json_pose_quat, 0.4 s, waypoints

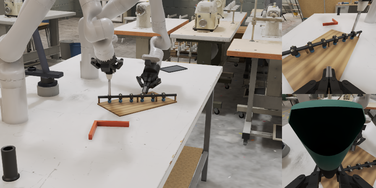R 330 -45 924, -20 74 -64, 97 26 0, 30. L 436 137 789, 1 -82 -57, -100 -1 -1, 0. Camera 946 -1486 1326, -30 90 -31, 95 32 1
{"right": {"position": [0.330, -0.045, 0.924], "rotation": [0.335, -0.552, -0.719, -0.257], "gripper": 0.030}, "left": {"position": [0.436, 0.137, 0.789], "rotation": [0.322, 0.630, -0.625, 0.330], "gripper": 0.000}}

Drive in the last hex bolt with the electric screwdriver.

{"right": {"position": [0.330, -0.045, 0.920], "rotation": [0.333, -0.553, -0.720, -0.256], "gripper": 0.000}, "left": {"position": [0.434, 0.138, 0.778], "rotation": [0.318, 0.635, -0.626, 0.322]}}
